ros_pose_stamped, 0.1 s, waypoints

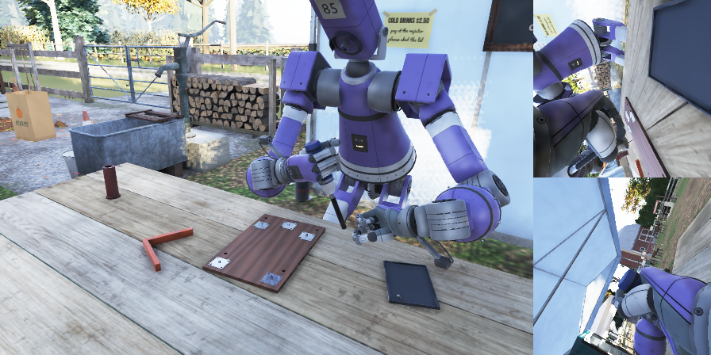R 475 134 287, -55 73 41, 82 58 7, 0, tips 35 64 102, 20 38 68, 5 36 68, -10 33 62. L 476 163 77, 38 -80 -46, 92 38 9, 0, tips 17 -41 106, 20 -54 108, 6 -44 68, -10 -42 60. Base. Camera 1186 430 498, -77 -54 -35, -58 82 0
right_pose: {position: {x: 0.4752, y: 0.1336, z: 0.2874}, orientation: {x: -0.224, y: -0.497, z: -0.403, w: 0.735}}
right_gripper: {position: 0.0000}
right_thumb: {thumb_x: 0.0348, thumb_y: 0.0643, thumb_z: 0.1021}
right_index: {index_x: 0.0199, index_y: 0.0375, index_z: 0.0682}
right_middle: {middle_x: 0.0051, middle_y: 0.0365, middle_z: 0.0678}
right_ring: {ring_x: -0.0099, ring_y: 0.0331, ring_z: 0.0619}
left_pose: {position: {x: 0.4763, y: 0.1634, z: 0.0774}, orientation: {x: 0.493, y: 0.697, z: -0.258, w: 0.452}}
left_gripper: {position: 0.0000}
left_thumb: {thumb_x: 0.0173, thumb_y: -0.0406, thumb_z: 0.1060}
left_index: {index_x: 0.0195, index_y: -0.0536, index_z: 0.1075}
left_middle: {middle_x: 0.0062, middle_y: -0.0441, middle_z: 0.0679}
left_ring: {ring_x: -0.0100, ring_y: -0.0416, ring_z: 0.0603}
base: {forward: 0.0000, left: 0.0000, turn_left: 0.000}

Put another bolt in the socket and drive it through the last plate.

right_pose: {position: {x: 0.4749, y: 0.1337, z: 0.2880}, orientation: {x: -0.225, y: -0.499, z: -0.402, w: 0.734}}
right_thumb: {thumb_x: 0.0338, thumb_y: 0.0683, thumb_z: 0.1001}
right_index: {index_x: 0.0210, index_y: 0.0447, index_z: 0.0564}
right_middle: {middle_x: 0.0061, middle_y: 0.0435, middle_z: 0.0578}
right_ring: {ring_x: -0.0099, ring_y: 0.0441, ring_z: 0.0539}
left_pose: {position: {x: 0.4764, y: 0.1614, z: 0.0774}, orientation: {x: 0.492, y: 0.699, z: -0.256, w: 0.452}}
left_thumb: {thumb_x: 0.0183, thumb_y: -0.0436, thumb_z: 0.1050}
left_index: {index_x: 0.0195, index_y: -0.0496, index_z: 0.1055}
left_middle: {middle_x: 0.0062, middle_y: -0.0441, middle_z: 0.0673}
left_ring: {ring_x: -0.0100, ring_y: -0.0416, ring_z: 0.0604}
base: {forward: -0.0001, left: -0.0002, turn_left: 0.000}
